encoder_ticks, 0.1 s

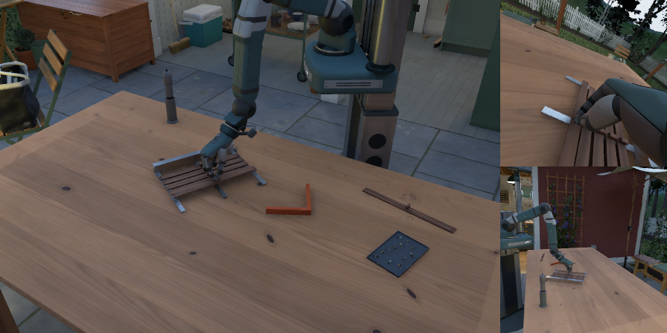R joints -38 59 116 -37 21, 457 340 40, -3 26 -97, 93 35 7, 0, tips 15 39 124, 17 51 125, 6 45 63. Torso joints 711. Base. Camera 337 1546 880, 1 -83 -55, -100 0 -1
1619,2715,3364,1625,2292,0,15,39,124,17,51,125,6,45,63,711,0,0,2048

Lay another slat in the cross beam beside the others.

1621,2714,3364,1631,2306,0,16,46,122,18,44,123,6,45,63,711,0,0,2048
